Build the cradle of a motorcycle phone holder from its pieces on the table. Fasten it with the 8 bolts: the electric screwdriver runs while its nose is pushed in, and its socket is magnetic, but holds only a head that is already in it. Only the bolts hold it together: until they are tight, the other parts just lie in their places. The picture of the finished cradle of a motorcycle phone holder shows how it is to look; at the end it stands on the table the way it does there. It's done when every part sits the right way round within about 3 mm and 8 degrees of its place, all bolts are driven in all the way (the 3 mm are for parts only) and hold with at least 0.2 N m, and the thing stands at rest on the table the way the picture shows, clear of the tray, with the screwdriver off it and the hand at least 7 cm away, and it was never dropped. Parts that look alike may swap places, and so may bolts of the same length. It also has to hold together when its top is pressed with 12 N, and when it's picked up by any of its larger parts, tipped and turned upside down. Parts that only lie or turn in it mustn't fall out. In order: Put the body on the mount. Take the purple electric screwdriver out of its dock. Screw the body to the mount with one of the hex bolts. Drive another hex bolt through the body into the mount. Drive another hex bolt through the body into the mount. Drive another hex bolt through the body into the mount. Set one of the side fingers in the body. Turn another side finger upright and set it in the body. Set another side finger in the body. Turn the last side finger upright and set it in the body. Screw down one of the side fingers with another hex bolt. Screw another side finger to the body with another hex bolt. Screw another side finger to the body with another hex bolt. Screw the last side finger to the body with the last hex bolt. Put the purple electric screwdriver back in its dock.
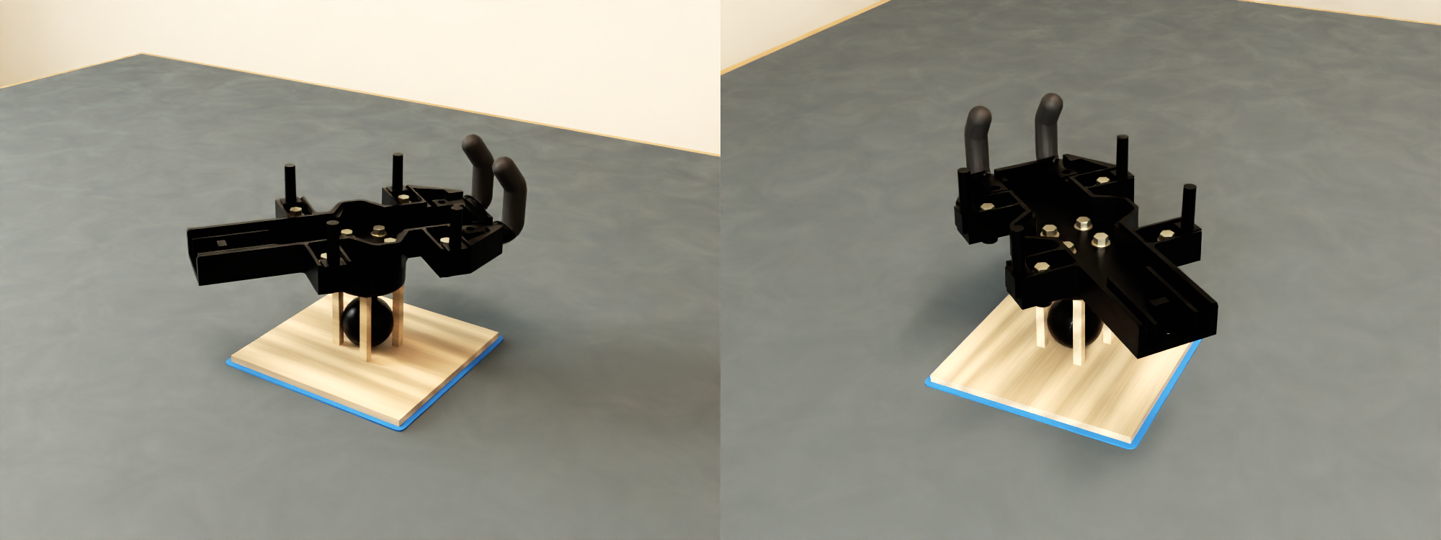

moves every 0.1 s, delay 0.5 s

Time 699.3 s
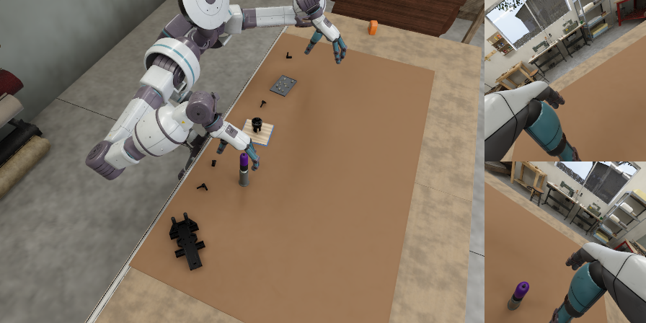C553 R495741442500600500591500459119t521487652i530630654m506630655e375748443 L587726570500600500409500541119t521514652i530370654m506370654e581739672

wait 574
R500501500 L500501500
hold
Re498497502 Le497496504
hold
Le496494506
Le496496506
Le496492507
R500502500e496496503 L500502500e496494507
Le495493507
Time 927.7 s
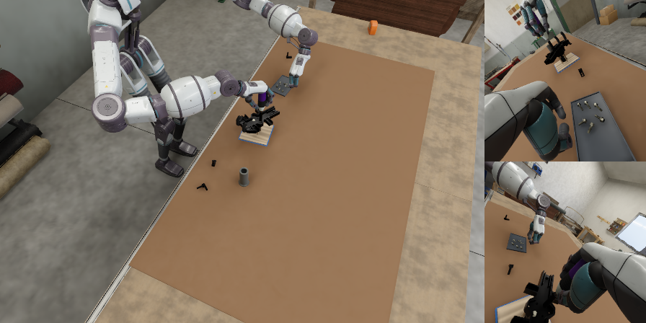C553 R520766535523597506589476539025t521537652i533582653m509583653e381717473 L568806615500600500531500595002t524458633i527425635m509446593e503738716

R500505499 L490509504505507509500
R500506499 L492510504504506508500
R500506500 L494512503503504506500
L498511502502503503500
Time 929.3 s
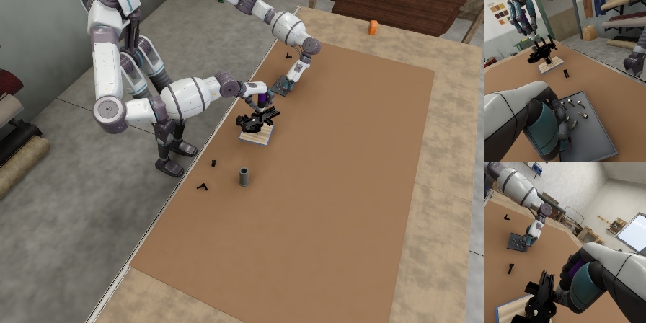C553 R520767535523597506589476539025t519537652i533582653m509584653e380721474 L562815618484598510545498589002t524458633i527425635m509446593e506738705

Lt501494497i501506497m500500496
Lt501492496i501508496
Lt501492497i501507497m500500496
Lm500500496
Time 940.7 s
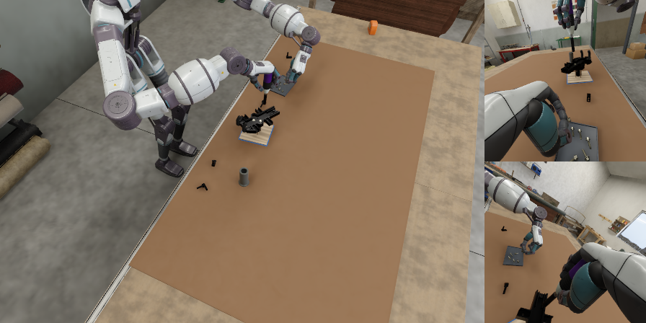C553 R525745544519598507590480538025t522538652i533583653m509583653e393715475 L558796611458590495497504600000t525450632i529433635m509444579e503737715

R517480526501500502500 L485485470488492524500
R517481526e532490514 L485488471486494526500
R517482526500500501500 L485488473485495526500
R517483524500500502500 L486487476485495526500
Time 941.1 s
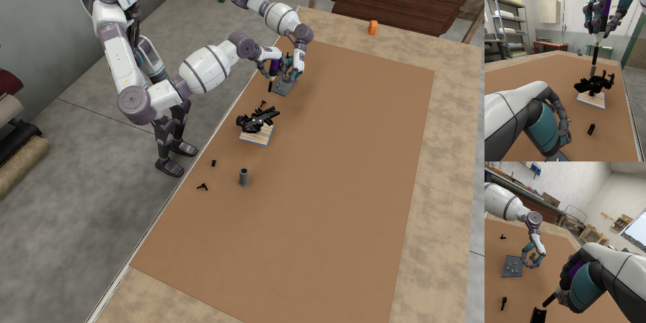C553 R532735553515598508591483538025t522538652i533583653m509583653e407713479 L551786598444579476463501593000t525450632i529433635m509444579e500739720

R514489521501500502500 L489484480485495526500
R510495517501501502500 L492483485485495527500
R506503510 L494483492486496525500
R503507504500500501500 L495483496488496521500e483518494
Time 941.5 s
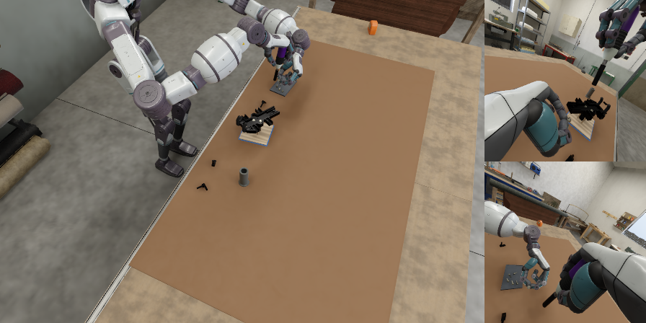C553 R539727564512599509591485538025t522538652i533583653m509583653e420710484 L545778585426552457451501587000t525450632i529433635m509444579e497746714

R501508501 L498486499491497516500
R500506500500500501500 L499491500493498511500
R499504500 L500496501496499507500
L500498500
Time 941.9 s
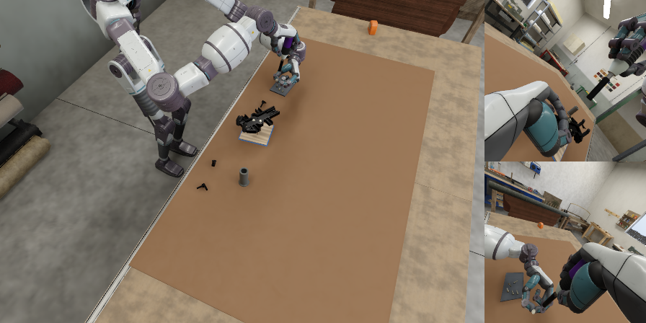C553 R545723573509599510592488538025t522538652i533583653m509583653e431708490 L540770576417512445445499583000t525450632i529433635m509444579e490757707

hold
hold
hold
Rt501523492
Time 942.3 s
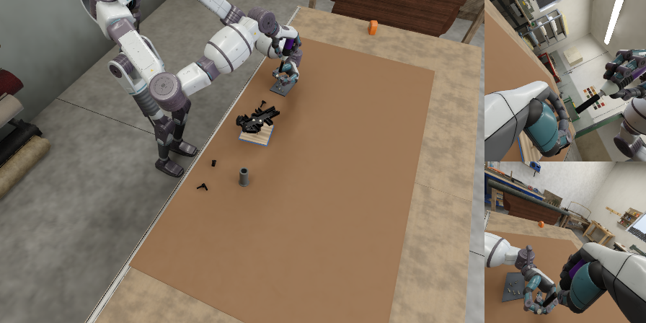C553 R546726574507599510592490537025t522538652i533583653m509583653e432709492 L539763575420485442442497581000t525450632i529433635m509444579e485763704

hold
hold
hold
hold
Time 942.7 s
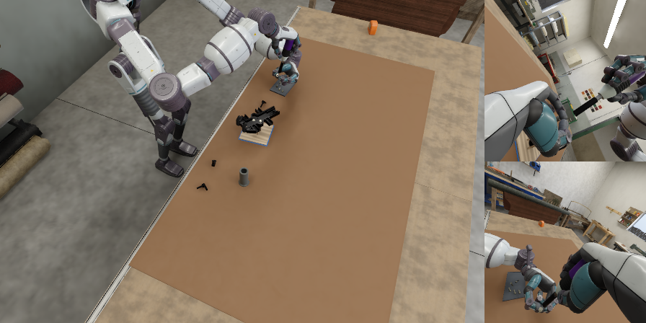C553 R546727574507599510592490537025t522538652i533583653m509583653e432709491 L539762575421482442442496581000t525450632i529433635m509444579e484764704

hold
hold
hold
hold
Ri498490498
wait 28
Ri499490497
hold
hold
hold
hold
hold
hold
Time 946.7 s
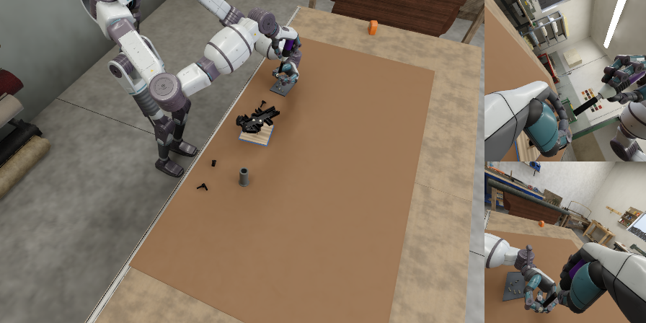C553 R546727574507599510592490537025t521538652i533582654m509583653e432709491 L539762575421482442442496581000t525450632i529433635m509444579e484764704

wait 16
Rt502523492
hold
hold
hold
hold
hold
Lt502493496
hold
hold
R500499500500499500500
R500499501500496500500
R501500501500493500500
R501501501500489500500
R501501501500488500500
R501501502500490500500
R501500502500493500500
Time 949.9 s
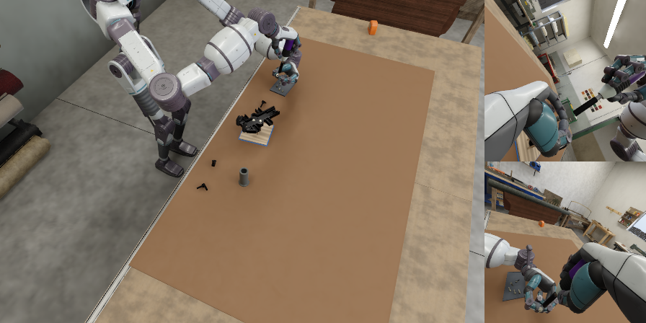C553 R546727574507599510592490538025t521538652i533582654m509583653e432709491 L539762575421482442442496581000t526450632i529433635m509444579e484764704

hold
hold
hold
hold
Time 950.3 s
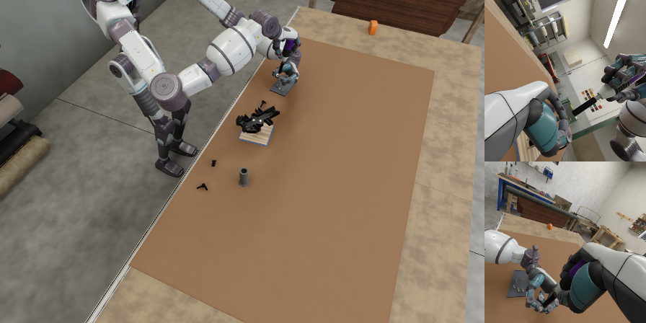C553 R546728575506599510586490550025t521538652i533582654m509583653e432710492 L539762575421482442442496581000t526450632i529433635m509444579e484764704

hold
hold
hold
hold
hold
